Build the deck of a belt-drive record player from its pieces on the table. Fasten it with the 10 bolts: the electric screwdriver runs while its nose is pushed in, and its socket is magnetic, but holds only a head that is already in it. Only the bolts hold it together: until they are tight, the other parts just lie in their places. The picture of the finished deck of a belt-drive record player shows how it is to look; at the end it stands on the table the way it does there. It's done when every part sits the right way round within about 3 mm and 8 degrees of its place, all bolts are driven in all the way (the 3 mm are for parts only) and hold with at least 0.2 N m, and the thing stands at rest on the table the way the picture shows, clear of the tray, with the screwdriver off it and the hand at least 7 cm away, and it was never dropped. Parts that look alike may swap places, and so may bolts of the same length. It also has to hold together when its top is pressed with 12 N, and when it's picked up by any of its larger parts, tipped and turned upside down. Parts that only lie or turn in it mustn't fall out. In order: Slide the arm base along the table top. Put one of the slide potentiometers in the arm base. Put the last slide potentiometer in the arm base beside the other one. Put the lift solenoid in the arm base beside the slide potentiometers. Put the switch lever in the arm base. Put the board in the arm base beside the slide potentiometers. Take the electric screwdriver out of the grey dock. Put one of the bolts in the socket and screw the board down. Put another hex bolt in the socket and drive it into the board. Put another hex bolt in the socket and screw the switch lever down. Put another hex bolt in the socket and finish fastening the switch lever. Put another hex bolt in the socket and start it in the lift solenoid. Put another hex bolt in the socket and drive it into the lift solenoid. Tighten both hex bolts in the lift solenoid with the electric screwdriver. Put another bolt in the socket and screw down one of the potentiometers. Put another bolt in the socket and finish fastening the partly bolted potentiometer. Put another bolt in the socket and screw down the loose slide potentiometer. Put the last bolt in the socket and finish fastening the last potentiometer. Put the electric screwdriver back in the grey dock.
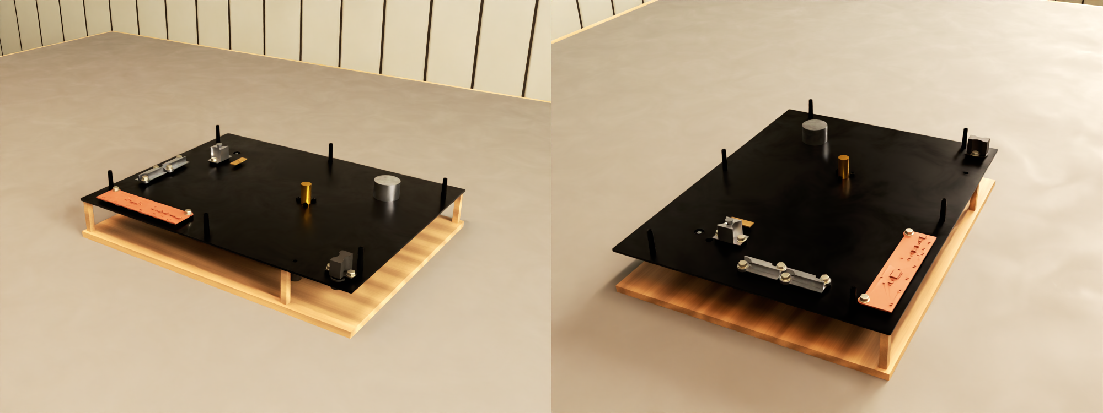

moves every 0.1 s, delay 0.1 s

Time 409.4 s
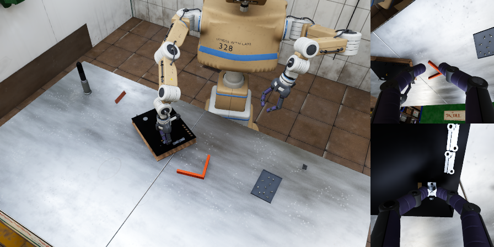C548 R478799491501600499552498415008t500487645i500512646e481710543 L593747495465593492564517425019t500518646i500482647e666681525

L518500499510458499500e502489505
L517501499509459499500
L518501497508459500500e501492504
L519501497507458501500e502492505
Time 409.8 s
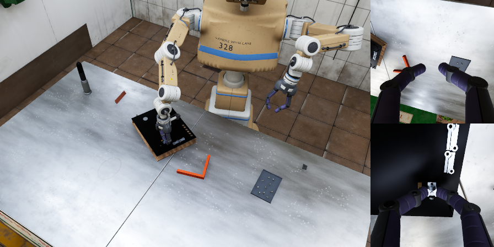C548 R478799491501600499552498415008t500487645i500512646e482710543 L602748494474595486595523480019t500518646i500482647e668678527

L519500497506458501500e501491506
L519500497505457502500e500492505
L518501497504457502500e499492504
L517500498503457503500e499492504
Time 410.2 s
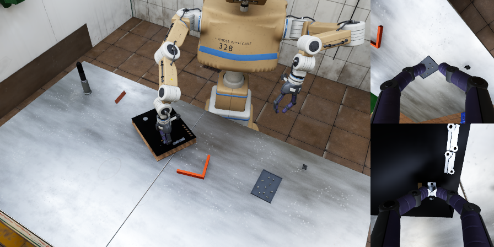C548 R478799491501600499552498415008t500487645i500512646e481710543 L610749492482596480588525541019t500518646i500482647e670674530

L517500498503458504500
L518500498502459504500e500495503
L517500497501460504500e498493503
L513499497500465504500
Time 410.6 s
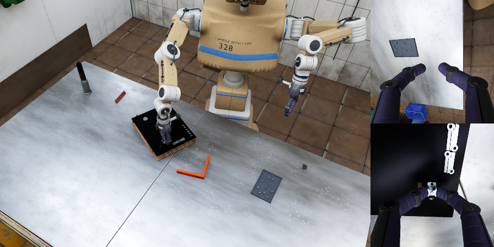C548 R478799491501600499552498415008t500487645i500512646e481710543 L617749490491596475548527584019t500518646i500482647e670671532

L510500499499474503500
L506500500499483502500
L503499501500492501500
hold
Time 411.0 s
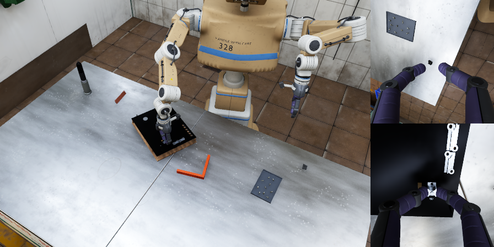C548 R478799491501600499552498415008t500487645i500512646e481710543 L621750489495596472522528593019t500518646i500482647e671672532

hold
hold
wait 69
Ri500486495
hold
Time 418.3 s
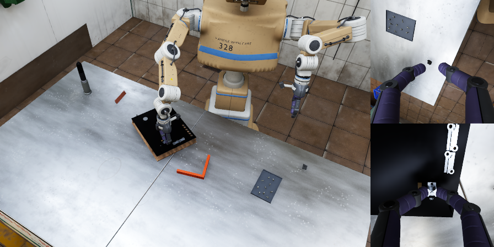C548 R478799491501600499552498415008t500487645i500512646e481710543 L621750490495596472522528593019t500518646i500482647e671672532

hold
hold
Ri500485494
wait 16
Ri500485493
hold
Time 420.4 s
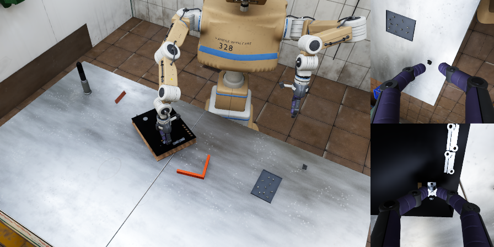C548 R478799491501600499552498415008t500487645i500512647e481710543 L621750490495596472522528593019t500518646i500482647e671672532

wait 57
Ri500485493
hold
hold
hold
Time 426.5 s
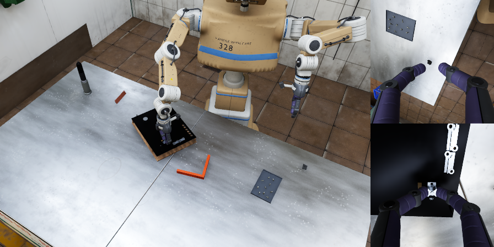C548 R478799491501600499552498415008t500487645i500512646e481710543 L621750490495596472522528593019t500518646i500482647e671672532

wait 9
R500501504499500499500
R501504504497500497500
R500503503496500497500
hold
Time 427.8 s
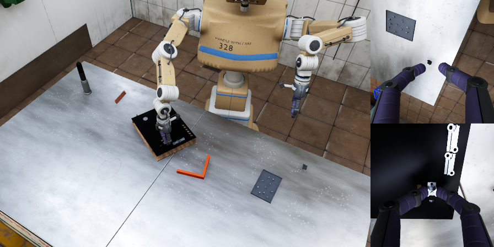C548 R478801492504600495552494415008t500487645i500512646e476710545 L621750490495596472522528593019t500518646i500482647e671672532

R500498502
hold
hold
hold
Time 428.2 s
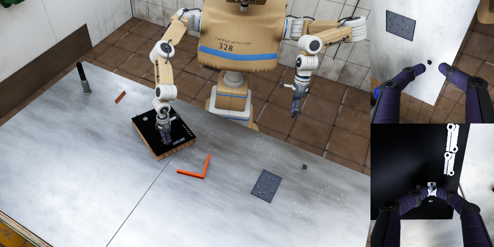C548 R478801492504600495552493415008t500487645i500512646e476709546 L621750490495596472522528593019t500518646i500482647e671672532

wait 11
Rt500509496
hold
hold
hold
R500499503
R500500503
R500501502
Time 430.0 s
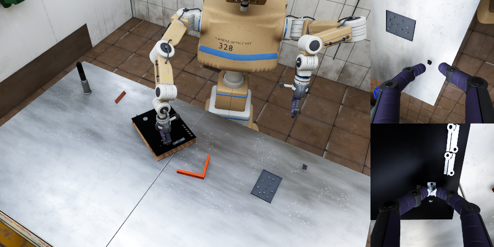C548 R478801492504600495552493415008t500487645i500511646e475710546 L621750490495596472522528593019t500518646i500482647e671672532

hold
Rt500510496
R500499503
hold
hold
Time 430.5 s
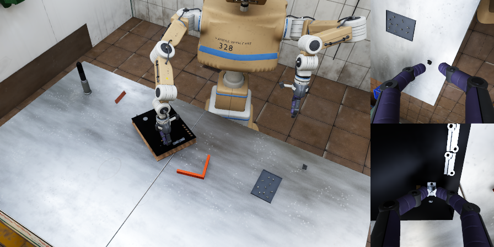C548 R478801492504600495552493415008t500487645i500511646e476710546 L621750490495596472522528593019t500518646i500482647e671672532

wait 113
Ri500486494
hold
hold
hold
hold
hold
hold
hold
hold
hold
hold
hold
hold
hold
hold
hold
hold
hold
hold
hold
hold
hold
hold
hold
hold
hold
hold
hold
hold
hold
hold
hold
hold
hold
hold
hold
hold
hold
hold
hold
hold
hold
hold
hold
hold
hold
hold
hold
R501499502
hold
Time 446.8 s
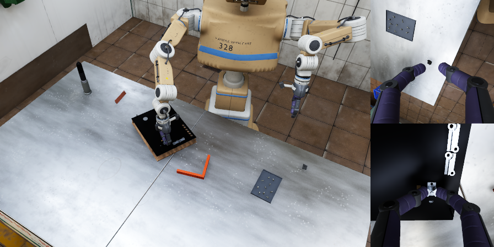C548 R478801492504600495552493415008t500487645i500511646e476710545 L621750490495596472522528593019t500518646i500482647e671672532

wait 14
Rt500509496i500487494
R501498503t500504499i500494498
Rt500499500i500501500
Rt500497500i500502500
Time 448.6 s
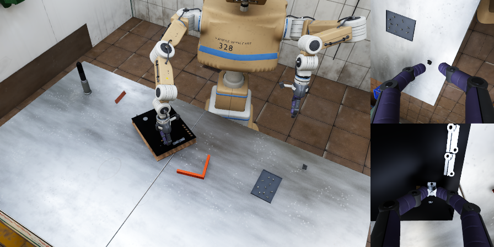C548 R479801492504600495553493415010t500486646i500512647e476710546 L621750490495596472522528593019t500518646i500482647e671672532

R500498502t500496500i500504500
hold
Ri500504500
hold
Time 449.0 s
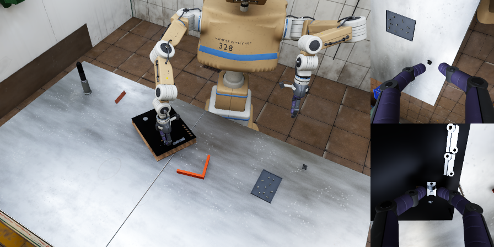C548 R479801492504600495552493415018t500482646i500517647e476710545 L621750490495596472522528593019t500518646i500482647e671672532

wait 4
Rt500499500i500501500
R500494503
R500489503t500497500i500503500
R500485502t500496500i500504500
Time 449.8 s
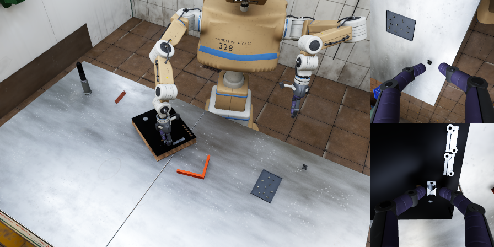C548 R479799492504600495552493415021t500481646i500519647e475708546 L621750490495596472522528593019t500518646i500482647e671672532

R499484502i500503500
R499487503
hold
hold
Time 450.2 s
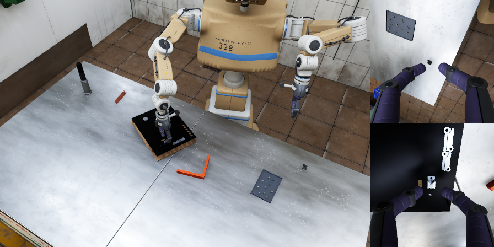C548 R478795492504600495552493415027t500478646i500522647e474705546 L621749490495596472522528593019t500518646i500482647e671672532

hold
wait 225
R500495502
R500490502
R501490503
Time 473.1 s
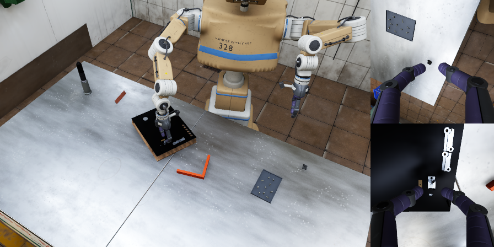C548 R478794492504600495552493415028t500478646i500522647e474704546 L621750490495596472522528593019t500518646i500482647e671672532

R501495503
hold
hold
hold
hold
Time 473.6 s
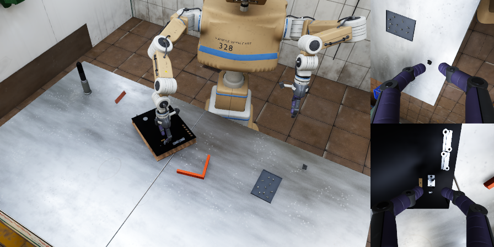C548 R478792492504600495552493415028t500478646i500522647e474704546 L621750490495596472522528593019t500518646i500482647e671672532

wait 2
B500501499
B502506489
B504514472
B507522456
B508526449
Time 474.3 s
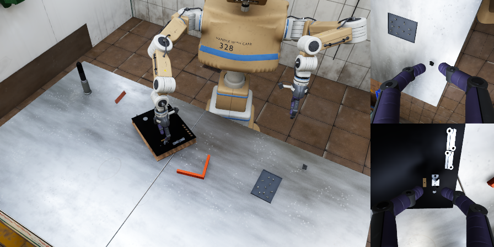C548 R476792495504600494548493412028t500478646i500522647e475704551 L617749485494596473527528592019t500518646i500482647e670672522

B507524453
B505517468
hold
hold
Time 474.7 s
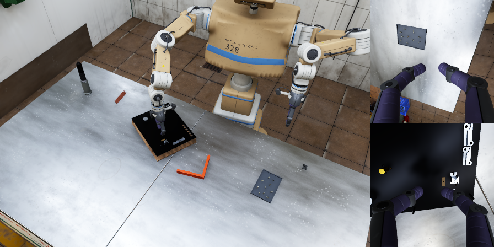C548 R472792502503600494538494408028t500478646i500522647e476704557 L612750477490596474537528589019t500518646i500482647e668672511

hold
hold
hold
hold
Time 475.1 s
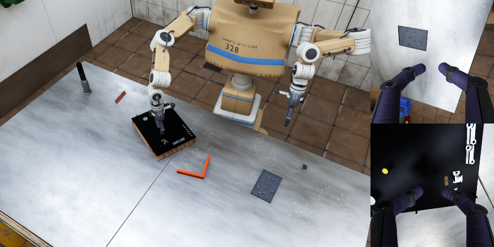C548 R472792503503600494537493407028t500477646i500522647e476704557 L611749477490596474537528588019t500518646i500482647e668672510

hold
hold
hold
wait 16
L503503500500504499500t500501500
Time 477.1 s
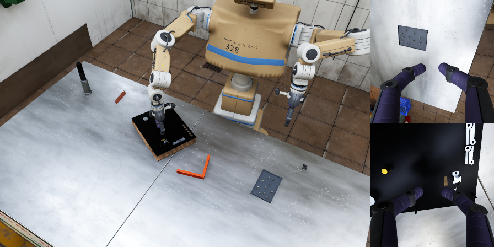C548 R472792503503600494537493407028t500477646i500522647e476704557 L611750477490596474537528588019t500518646i500482647e668672510

L508509497501510497500
L516518494502519494500i500499500
L523526491503527492500i500500499
L526531490503532491500t500501500i500499500
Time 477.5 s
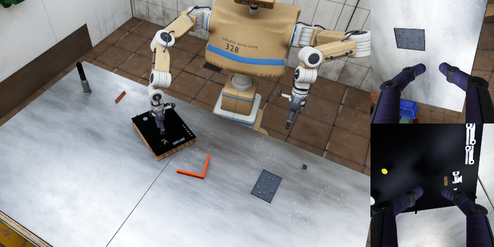C548 R472792503503600494537493407028t500477646i500522647e476704557 L616756474491597478556523579020t500519646i500482647e671676509

L527533489503535491500
L528534487504537491500t500502500i500498500e501515494
L527533486504537492500t500500499i500499500e499519492
L526533486504537493500t500502500i500498500
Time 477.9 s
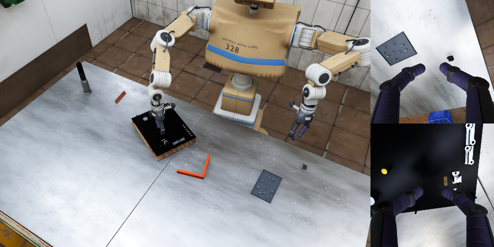C548 R472792503503600494537493408028t500477646i500522647e476704557 L628770468495599487590510542023t500520646i500481647e673684506

L526532487504537494500t500501500i500499500e495525490
L525532488505537495500t500502500i500498500e494527490
L524532490505535496500
L520532492503528497500e490526492
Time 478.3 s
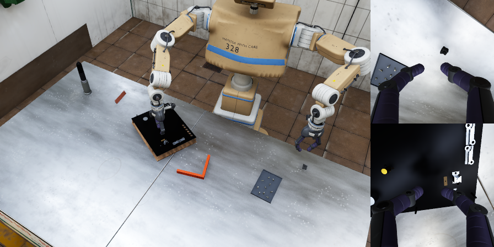C548 R472792503503600494537493407028t500477646i500522647e476703557 L638785462498600497599502489026t500522646i500479647e671694502

L514533494502518498500
L508529497501510499500e492526495
L502520499
L500510501
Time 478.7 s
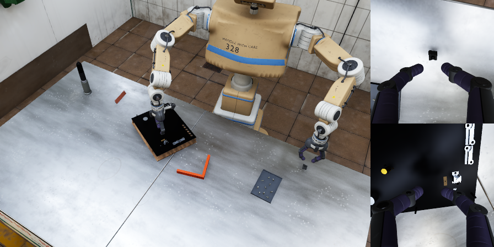C548 R472793503503600494537493408028t500477646i500522647e476705558 L644799459500600501594500466027t500522646i500478647e669704501

L499502501499500500500
hold
hold
hold
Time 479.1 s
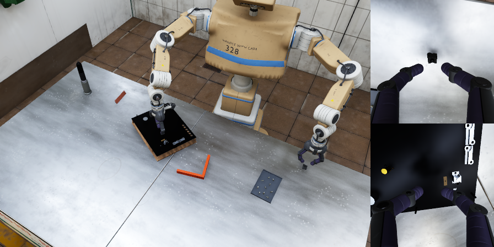C548 R472792503503600494537493407028t500477646i500522647e476705558 L643801459500600500594500466027t500522646i500478647e669705501

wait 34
L500501502
L500507501
L500513500
L500515501e494517498
